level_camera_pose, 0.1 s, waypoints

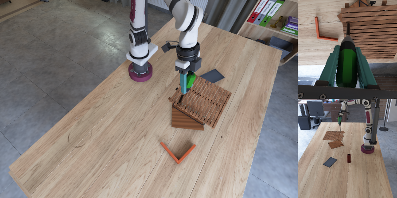R 152 420 296, 20 96 -20, 71 0 71, 31. Camera 725, 0 87 50, 100 0 0
R538605324520596480571500571031

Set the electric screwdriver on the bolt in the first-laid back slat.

R538605324521596480571500571021
